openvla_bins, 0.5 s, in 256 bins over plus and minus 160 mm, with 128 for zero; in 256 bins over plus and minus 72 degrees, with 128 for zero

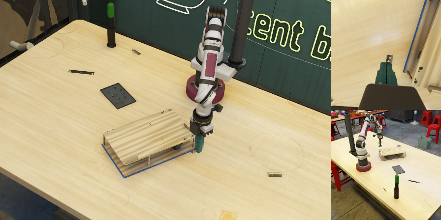R 120 140 1687, -5 76 65, -60 -54 59, 0. Camera 1301, 5 -75 -66

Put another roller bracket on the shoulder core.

110 92 159 128 135 134 0
